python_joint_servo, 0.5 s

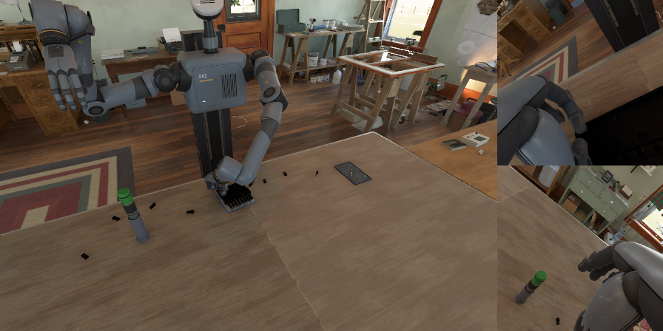R joints 4 76 55 119 89 -114 20, 375 -475 467, 0 0 -100, 100 0 0, 96, tips 17 -13 122, 29 106 123, 6 107 125, -18 107 121. L joints 82 6 -106 45 -39 77 57, 441 -126 22, 0 0 -100, 95 32 0, 0, tips 17 -34 107, 25 -55 109, 6 -45 63, -14 -42 56. Torso joints 617. Base. Camera 1181 -288 722, -74 30 -60, 38 92 -2
right.servo_j([0.069, 1.327, 0.964, 2.075, 1.550, -1.998, 0.341])
right.gripper.move(0.096)
right.move_thumb(0.017, -0.013, 0.122)
right.move_index(0.029, 0.106, 0.123)
right.move_middle(0.006, 0.107, 0.125)
right.move_ring(-0.018, 0.107, 0.121)
left.servo_j([1.430, 0.112, -1.854, 0.779, -0.674, 1.348, 0.987])
left.gripper.move(0.000)
left.move_thumb(0.017, -0.034, 0.107)
left.move_index(0.025, -0.055, 0.109)
left.move_middle(0.006, -0.045, 0.063)
left.move_ring(-0.014, -0.042, 0.056)
torso.move(0.617)
base.move(0.000, 0.000, 0.000)

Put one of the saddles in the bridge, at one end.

right.servo_j([0.069, 1.327, 0.964, 2.074, 1.549, -1.998, 0.340])
right.move_index(0.029, 0.106, 0.124)
left.servo_j([1.426, 0.106, -1.857, 0.773, -0.675, 1.346, 0.985])
left.move_thumb(0.018, -0.042, 0.104)
left.move_index(0.024, -0.049, 0.106)
left.move_ring(-0.013, -0.042, 0.057)
